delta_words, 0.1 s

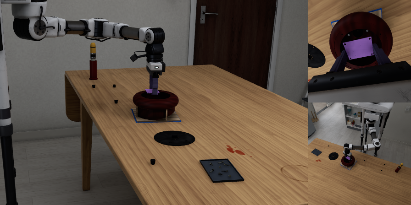R 11 473 1735, 0 100 0, -16 0 99, 67. Base. Camera 1347, 1 29 96, 100 -3 0

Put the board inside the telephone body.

R left 2 down 18 away 1 close 5
